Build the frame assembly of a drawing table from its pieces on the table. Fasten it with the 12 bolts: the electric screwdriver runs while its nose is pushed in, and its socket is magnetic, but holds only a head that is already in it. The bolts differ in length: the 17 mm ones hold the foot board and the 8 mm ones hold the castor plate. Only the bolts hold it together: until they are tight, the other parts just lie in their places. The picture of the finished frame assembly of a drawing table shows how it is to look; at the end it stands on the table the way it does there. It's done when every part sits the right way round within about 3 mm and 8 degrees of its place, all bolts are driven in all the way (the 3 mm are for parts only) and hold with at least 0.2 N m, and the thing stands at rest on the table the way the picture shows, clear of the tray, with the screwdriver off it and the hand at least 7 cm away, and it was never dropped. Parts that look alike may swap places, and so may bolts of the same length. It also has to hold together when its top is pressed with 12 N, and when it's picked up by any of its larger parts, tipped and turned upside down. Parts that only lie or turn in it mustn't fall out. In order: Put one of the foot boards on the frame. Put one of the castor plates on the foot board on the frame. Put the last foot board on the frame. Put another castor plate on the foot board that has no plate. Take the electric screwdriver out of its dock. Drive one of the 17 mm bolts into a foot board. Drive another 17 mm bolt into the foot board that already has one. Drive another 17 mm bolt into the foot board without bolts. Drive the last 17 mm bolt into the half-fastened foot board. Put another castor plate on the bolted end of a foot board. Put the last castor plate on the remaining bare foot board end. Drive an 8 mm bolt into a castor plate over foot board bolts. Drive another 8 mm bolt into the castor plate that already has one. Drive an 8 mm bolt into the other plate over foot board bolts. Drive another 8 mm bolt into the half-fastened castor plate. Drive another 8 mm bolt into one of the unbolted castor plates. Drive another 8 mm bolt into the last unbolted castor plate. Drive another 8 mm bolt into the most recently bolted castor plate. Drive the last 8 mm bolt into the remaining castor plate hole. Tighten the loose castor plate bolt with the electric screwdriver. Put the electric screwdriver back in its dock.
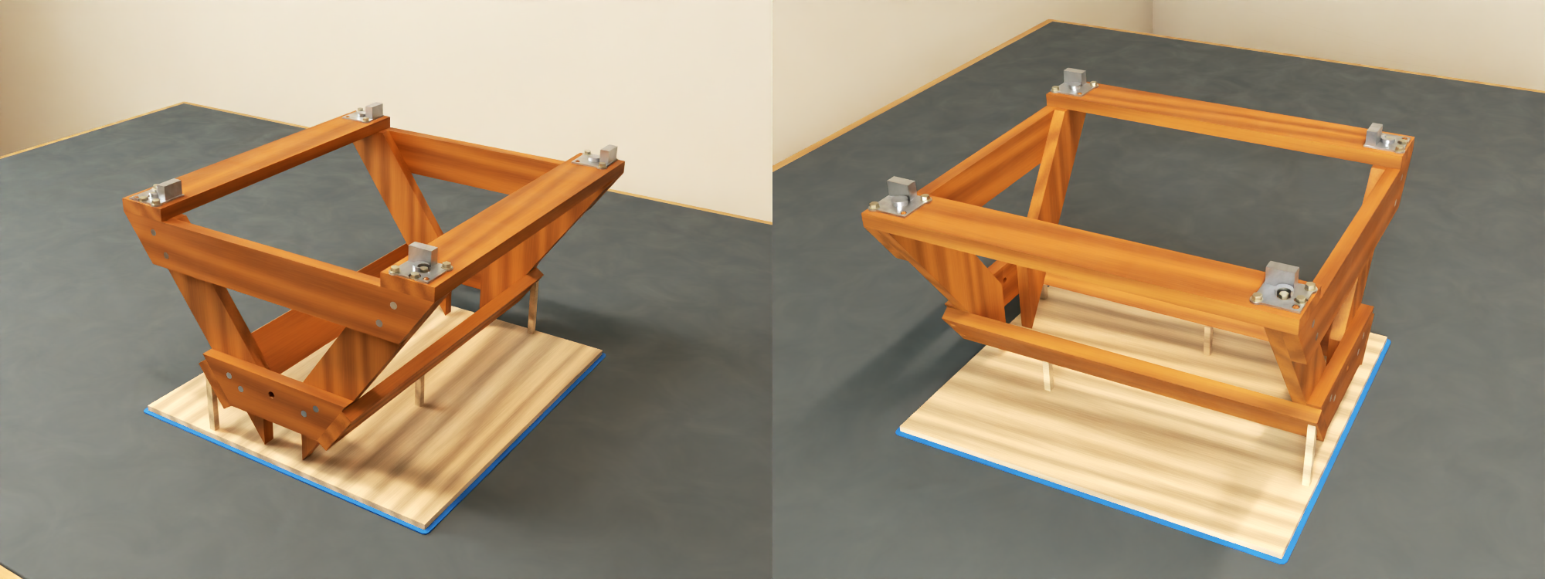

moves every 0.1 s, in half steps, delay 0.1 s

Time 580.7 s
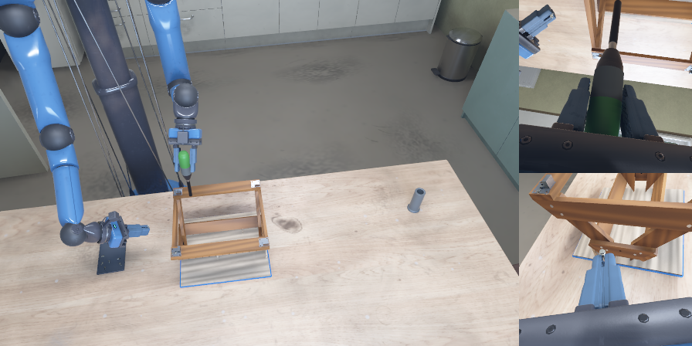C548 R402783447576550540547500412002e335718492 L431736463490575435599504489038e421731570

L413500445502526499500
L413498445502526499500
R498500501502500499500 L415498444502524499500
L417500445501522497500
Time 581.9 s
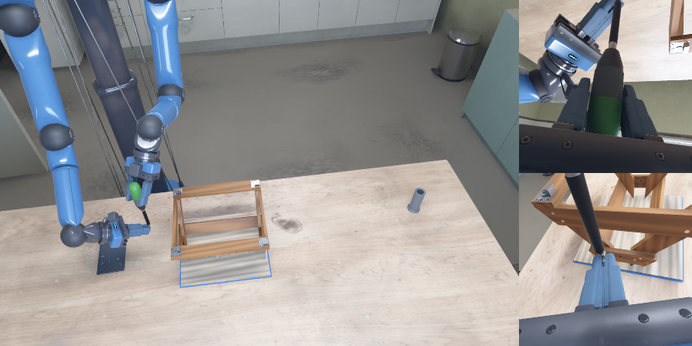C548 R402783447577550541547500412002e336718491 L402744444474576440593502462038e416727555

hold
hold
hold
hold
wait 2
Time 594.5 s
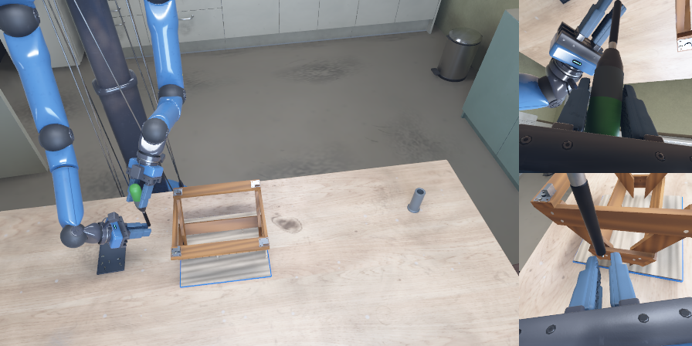C548 R402783447577550541547500412008e336718491 L402746444468576444588501452038e417726553

hold
hold
L501488502
L502476499
L511462489
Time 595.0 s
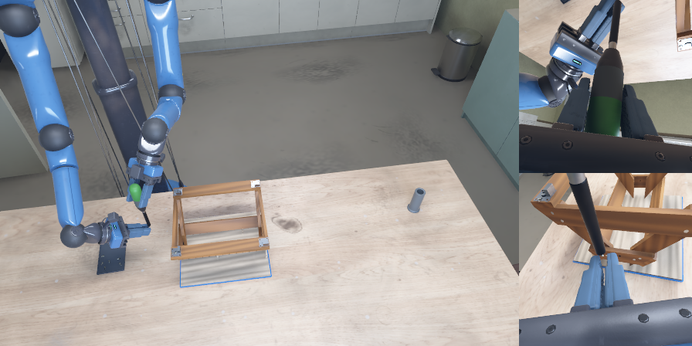C548 R402783447577550541547500412007e336718491 L402743444468576444588501452038e418726552

L523456478503498501500
L543466457503496503500
R498500501498500501500 L563482438503496503500
R494506500499502507500 L573486430
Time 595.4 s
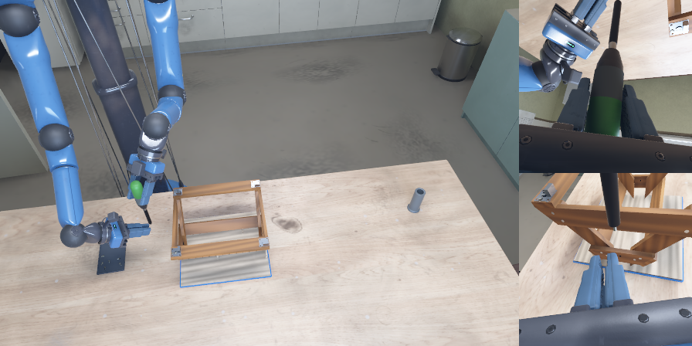C548 R402783447577550541547500412007e335718491 L409737437468577445588503453038e421720541

R487516499497502514500 L575484429498500501500
R473528498495504526500 L572484432496500500500
R458542498492506540500 L571486437494500496500
R444554495489510552500 L553504455496500495500
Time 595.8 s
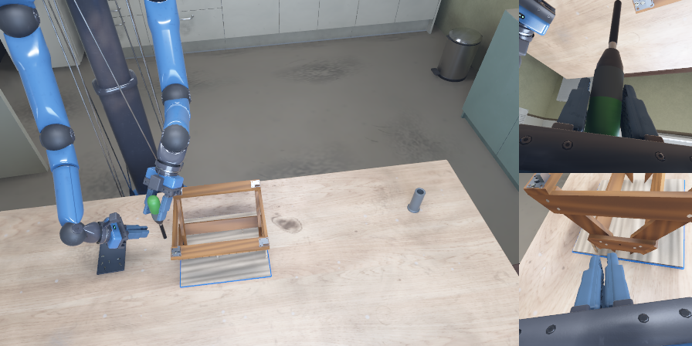C548 R398788446569562537544505410007e334721495 L425735421467576444588503453038e429709528

R437560493485514560500 L533526474498498494500
R432562493482516563500 L515532490
R431560494481516564500 L504526499
R429554496481516564500 L499514503
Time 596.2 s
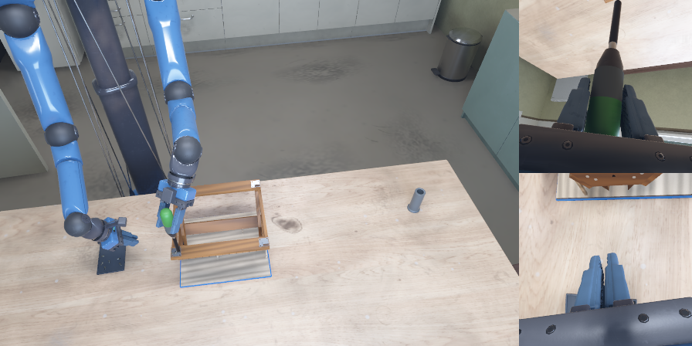C548 R384802445537590523530512405007e335725503 L431740415470576443589500454038e431706526

R429550496478516563500
R429546496475516562500
R431542495476516559500
R447542498479512545500
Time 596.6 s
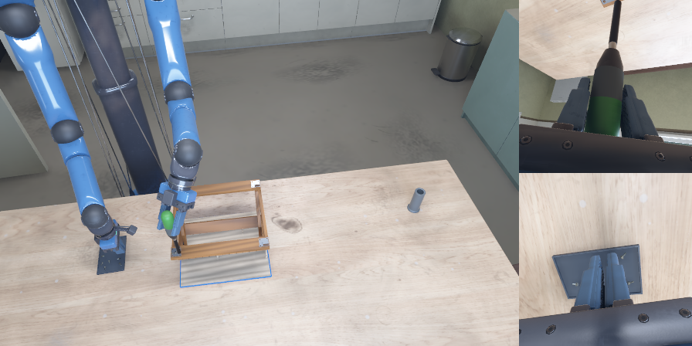C548 R368813444493600506513506401007e338725507 L431741415470576443589500454038e431706526

R467542498486506529500
R485536500493502514500
R496526500
R499514503 L498498501
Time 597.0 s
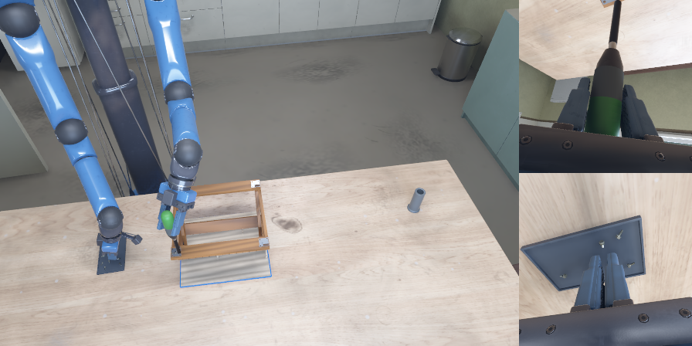C548 R362822443474597498508500400007e342723503 L431741415470576443589500454038e431706526

R501504502500500500500
hold
hold
hold
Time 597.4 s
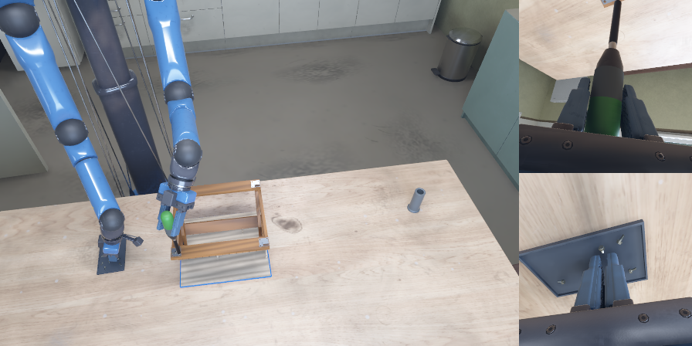C548 R362823443474597498508500400007e342723503 L431741415470576443589500454038e431706526

hold
hold
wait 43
R499502503500504500500 L501500502
R498506505500508500500 L501502502
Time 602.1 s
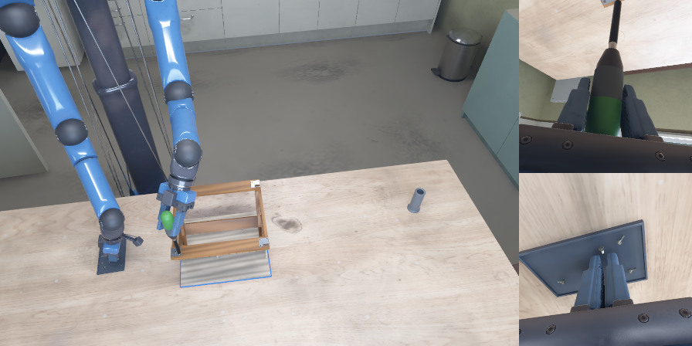C548 R362823443474597498506500400007e342722502 L431741415470576443589500454038e431706526

R497508503 L501504502
R498508501
R501506502 L498500501
R501504502 L498500501
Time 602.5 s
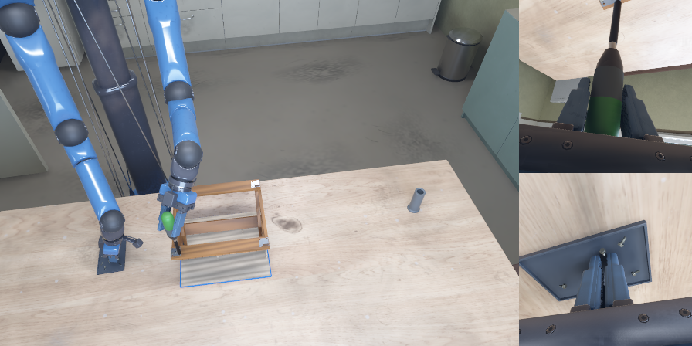C548 R362825444474597499505500400007e343721501 L431742415470576443589500454038e431706526

L499500503
R498502501500500500492 L501500502
L500502500
hold
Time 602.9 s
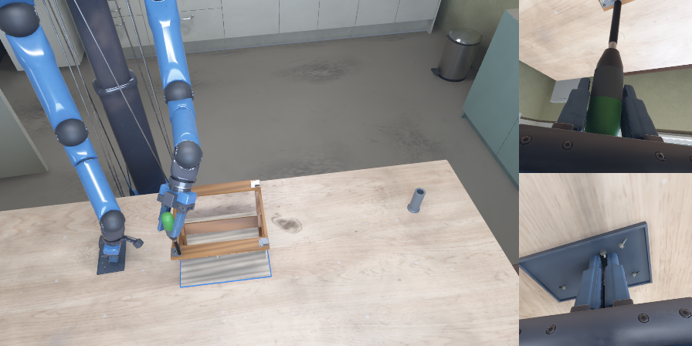C548 R362825444474597499505500400007e343721500 L431743415470576443589500454038e431707527

L500500500
L500500500
L500500500
L500500500
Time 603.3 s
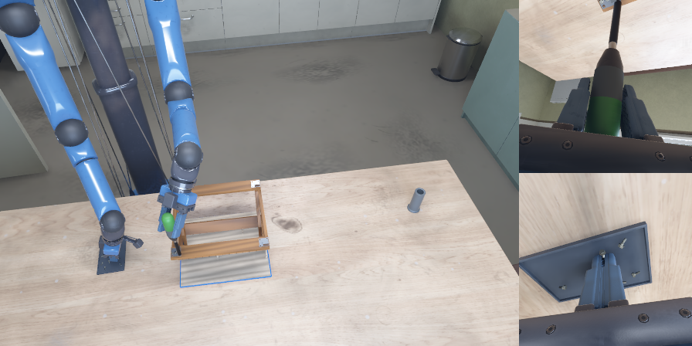C548 R362825444474597499505500400002e343721500 L431744415470576443589500454038e431707526

hold
hold
hold
hold
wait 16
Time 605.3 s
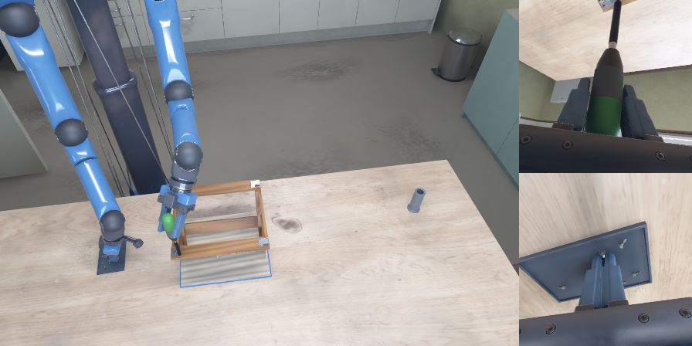C548 R362825444474597499505500400002e343721500 L431744415470576442589500454038e431707526

hold
hold
hold
hold
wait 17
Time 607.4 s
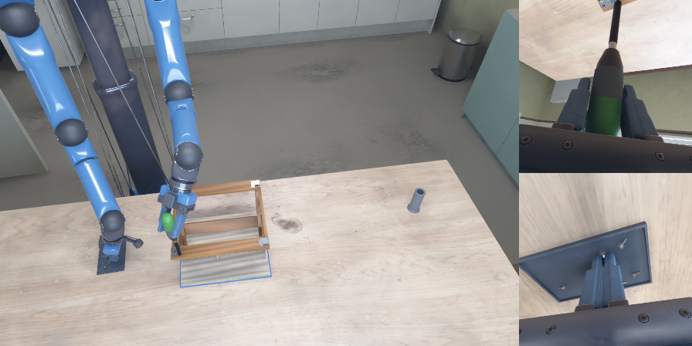C548 R362825444474597499505500400002e343721500 L431744415470576442589500454038e431707526

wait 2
L500506500
L500514500
hold
L500510500
hold
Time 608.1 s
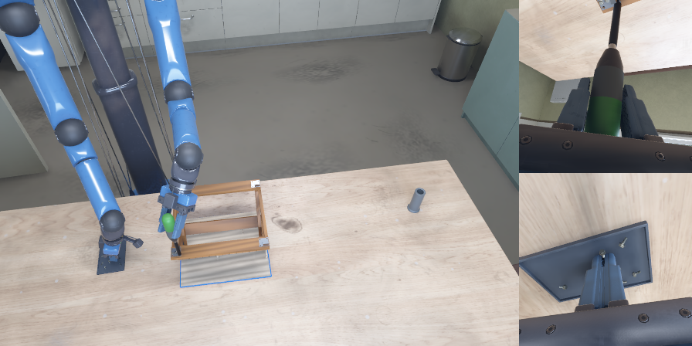C548 R361825444474597498505500400002e343721500 L431744415470576442589500454038e431707527

L500510500
hold
R500500500
R502490499
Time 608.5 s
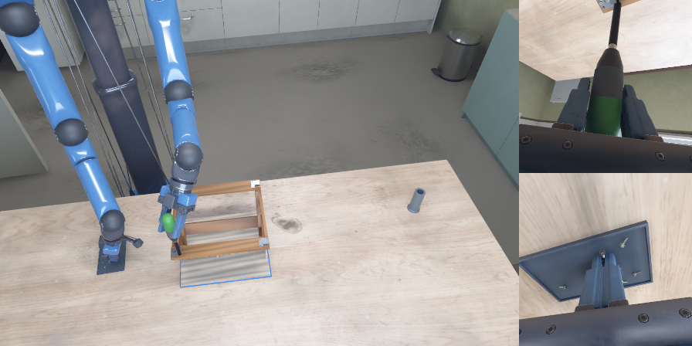C548 R361825444474597499505500400002e343721500 L431744415470576442589500454038e431707527

R504478499501500497500
R515466500506498489500
R529458501512494476500
R548456502518488460500
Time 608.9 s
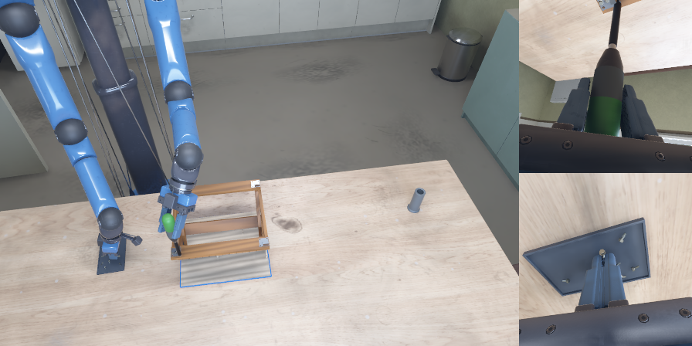C548 R365818444484599502507504400002e339725505 L431744415470576442589500454038e431707527

R564456502522484448500
R570452502522484442500
R572446501522484437500
R570440502520482438500
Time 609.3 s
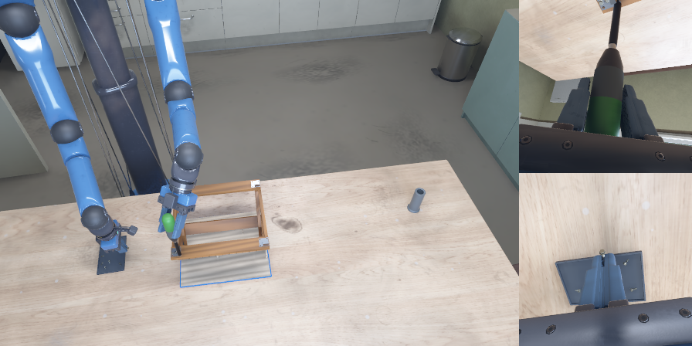C548 R378808445519597516521512403002e336725504 L431745415470576442589500454038e431707527

R569436505518482437500 L498510501
R568432507517484435500
R566432508516484438500
R559438506512488444500 L500508500
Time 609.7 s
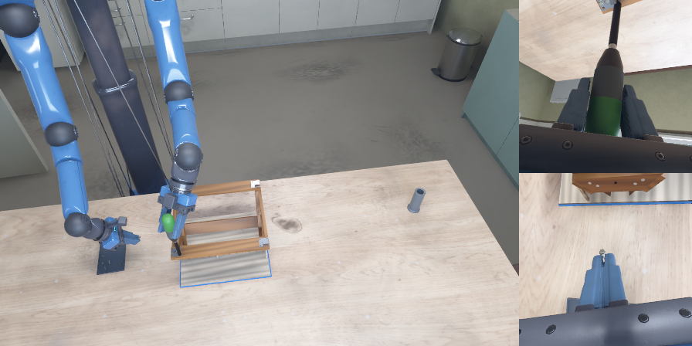C548 R392794446558575532539510408002e335722497 L431745415470576442589500454038e431707527

R549446504509492453500
R534462504506494467500
R520478501503498480500
R509490501
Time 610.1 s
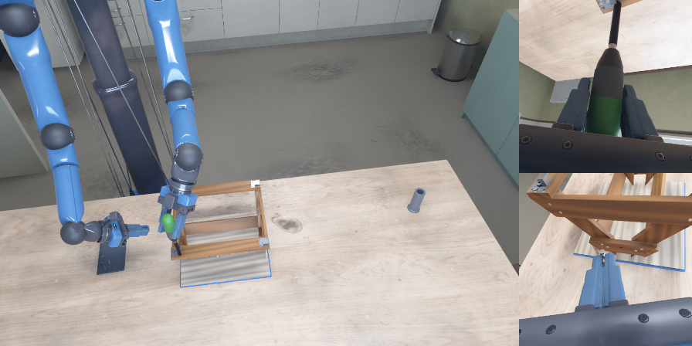C548 R402783447576551540546500411002e335719493 L431745415470576442589500454038e431707527

R502498499501500497500
hold
L500510500
hold
